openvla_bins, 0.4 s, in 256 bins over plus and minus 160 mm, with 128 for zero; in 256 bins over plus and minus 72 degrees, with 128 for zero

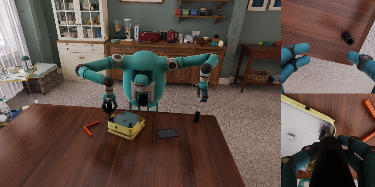R -224 126 1359, -3 89 46, -100 -3 -1, 21, tips 0 -19 145, 12 22 146, -12 16 147. L 439 39 1354, -1 89 46, -8 -46 88, 60, tips 0 39 138, 12 -38 138, -12 -38 138. Base. Camera 922, 1 -89 -46

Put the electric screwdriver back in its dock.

129 115 121 127 128 128 13 128 128 128 128 128 128 128 128 128 128 128 128 128 128 128 121 128 128 128 128 128 128 128 128 128 128 128 128
